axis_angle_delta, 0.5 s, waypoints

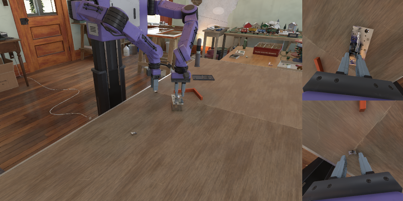R 311 51 35, -1 0 -100, 90 -44 -1, 37. L 519 38 64, 0 0 -100, -69 -72 0, 23. Base. Camera 1161 -746 524, -66 60 -45, 67 74 0

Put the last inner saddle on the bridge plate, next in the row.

left position: 0.0 0.0 -0.9; gripper: 0.0
base: 0.0 0.0 0.0
